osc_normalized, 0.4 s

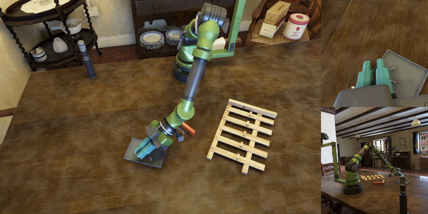R 468 -285 810, 26 -76 -59, -95 -32 0, 11. Camera 884 -242 1508, -66 6 -74, 14 99 -4

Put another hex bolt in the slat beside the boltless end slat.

[-0.003, 0.003, -0.027, 0.000, 0.000, 0.014, 0.77]
